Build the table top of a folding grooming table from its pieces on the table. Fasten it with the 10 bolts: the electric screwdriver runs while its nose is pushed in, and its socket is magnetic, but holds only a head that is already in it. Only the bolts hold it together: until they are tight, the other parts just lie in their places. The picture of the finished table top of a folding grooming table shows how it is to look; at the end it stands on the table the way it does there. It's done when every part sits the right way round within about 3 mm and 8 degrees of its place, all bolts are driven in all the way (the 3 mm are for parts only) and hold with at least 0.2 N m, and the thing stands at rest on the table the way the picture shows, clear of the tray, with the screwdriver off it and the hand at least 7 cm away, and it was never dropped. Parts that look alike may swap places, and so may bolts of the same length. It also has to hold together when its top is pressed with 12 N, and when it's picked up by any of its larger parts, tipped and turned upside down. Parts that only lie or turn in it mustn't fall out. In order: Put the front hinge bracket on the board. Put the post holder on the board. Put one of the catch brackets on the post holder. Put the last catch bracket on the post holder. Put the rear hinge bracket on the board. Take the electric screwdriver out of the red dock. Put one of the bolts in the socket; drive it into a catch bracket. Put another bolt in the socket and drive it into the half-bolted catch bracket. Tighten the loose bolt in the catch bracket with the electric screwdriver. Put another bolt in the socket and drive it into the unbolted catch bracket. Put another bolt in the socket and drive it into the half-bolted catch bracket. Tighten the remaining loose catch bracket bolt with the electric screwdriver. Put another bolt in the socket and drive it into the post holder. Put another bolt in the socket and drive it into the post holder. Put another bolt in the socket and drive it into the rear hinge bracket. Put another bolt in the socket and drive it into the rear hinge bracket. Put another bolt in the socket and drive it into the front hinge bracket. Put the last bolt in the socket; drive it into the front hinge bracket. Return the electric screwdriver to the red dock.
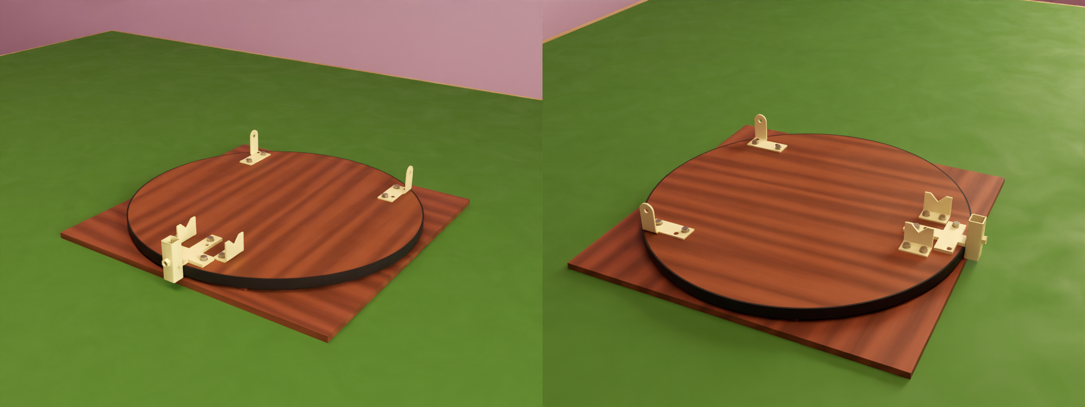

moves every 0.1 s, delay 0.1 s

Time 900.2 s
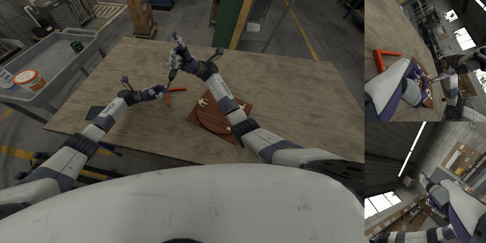C560 R492566349448467422432461562000t568594579i522537568m506532560r489529558l473537569e566612300 L483618359587482454451480415000t518460606i519448608m507456566r490458559l478459554e409606282

hold
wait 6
L501499500
L501498500
hold
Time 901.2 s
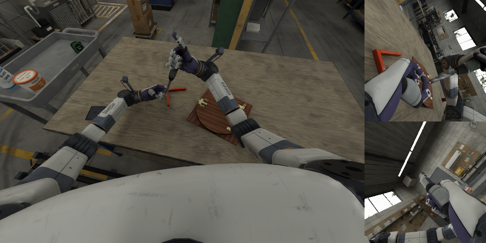C560 R492566349448467422432461562000t568594579i522537568m506532560r489529558l473537569e566612300 L483618359587482455451480415000t518460606i519448608m507456566r490458559l478459554e409606282

L500498500
hold
hold
L501499500t501497498
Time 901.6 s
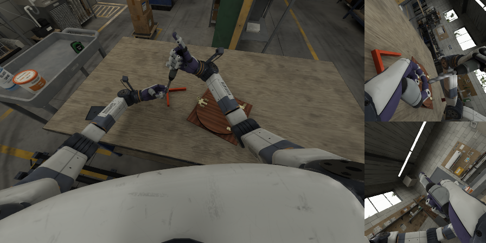C560 R492566349448467422432461562000t568594579i522537568m506532560r489529558l473537569e566612300 L484617359587482454451480415000t518460606i519448608m507456566r490458559l478459554e409606282

L501498500
L501498500
Rr499502495
hold
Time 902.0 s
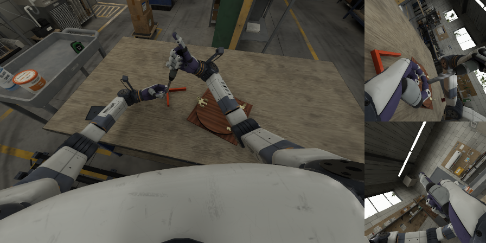C560 R492566349448467422432461562000t568594579i522537568m506532560r489529558l473537569e567612300 L484617359587482455451480415000t518460606i519448608m507456566r490458559l478459554e409606282

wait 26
Lt500498499i500501499
Lt500499500i500501500
Lt500502500i500498500
Lt500505500i500496500
Lt500504500
Lt500501500
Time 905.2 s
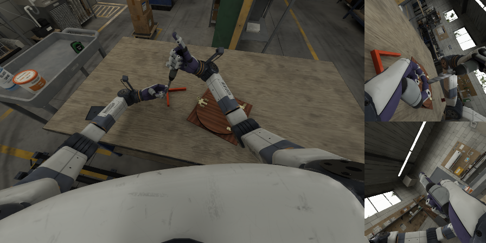C560 R492566349448467422432461562000t568594579i522537568m506532560r489529558l473537569e567612300 L484617359587482454451480415000t518462606i519446608m507456566r490458559l478459554e409606282

Li499497500m500500502r500500502l500500501
hold
Lt500501500m500501505r500501503l500500502
Lm500500502r500501503
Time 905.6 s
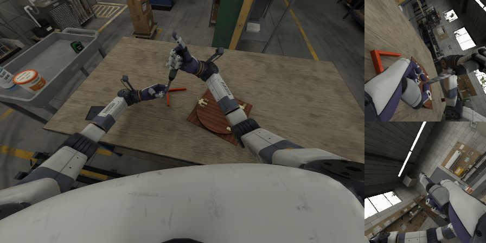C560 R492566349448467422432461562000t568594579i522537568m506532560r489529558l473537569e566612300 L484617359587482454451480415000t518463606i518442608m507456567r490459561l478459555e409606282

L498501501m500500502r500500502l500500502
L493501502i500501500m500500502r500500502
L486503505m500501503r500500502l500500502
L479506508m499501503r500500502
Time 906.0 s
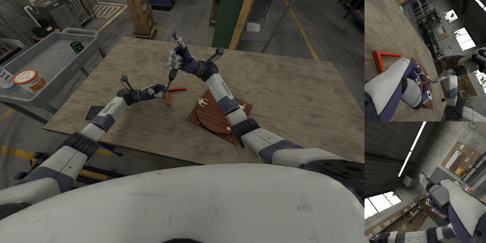C560 R492566349448467422432461562000t568594579i522537568m506532560r489529558l473537569e566612300 L482617360587482455451480415000t518464606i518441608m507456571r490459564l478459557e409606283

R505502502500502498500 L482506509501500503500m499500502r500500502
R516508507500507495500 L494500506503498510500m500499502
R530513513500512491500 L505493503505495518500i500501500l501501502
R541517518500516488500e544498487 L512488501508493524500t500498499i501503499m500500498r500500498l501501500
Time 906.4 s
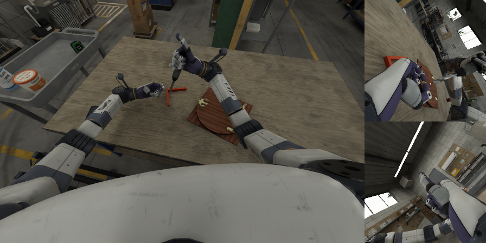C560 R496568351441469425434464566000t568594579i522537568m506532560r489529558l473537569e570612298 L477619363589491456455478414000t518464606i518442608m506457574r490459566l478459558e409603284

R546519520499519487500 L515485501509492528500m500500497r500500497l501500498
R547520521499520486500 L517485502509492530500t500500501i500499500m500500501r500500501l500501501e468461506
R545519520499519487500 L517486502510491530500t500500501i500499501r500500502l500500501
R541518518499517488500 L517486502510491530500
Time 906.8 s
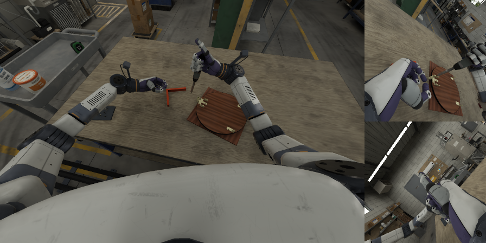C560 R513576360419480444449477583000t568594579i522537568m506532560r489529558l473537569e587612292 L483615364589532467475475407000t518463606i519443607m506457573r490460565l479461558e395593284

R531520513499514490500 L517486501509492529500i500502500l501500500
R520523508500509493500e516498488 L517486502509492530500i499500500l500501501
R509524504500504497500 L516489502509492529500
R502520502 L516489503509492527500
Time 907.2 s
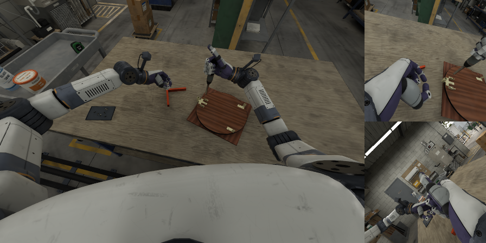C560 R524585365410489459461483590000t568594579i522537568m506532560r489529558l473537569e598610285 L489612365573566481493481402000t518463606i519444608m507456574r490460566l479461559e391572293

R499514500 L515489503509492524500
R500506500 L514490502508493521500
L511492501506495518500
R500499499 L509494500504496515500
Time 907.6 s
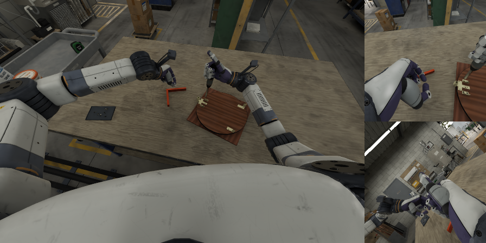C560 R525591366409489460462484591000t568594579i522537568m506532560r489529558l473537569e597612284 L495608367545589499509495401000t518463606i518443608m507456574r490460566l478461560e400563302

L506497501503497510500
R499499500500500499500
L500500500
hold
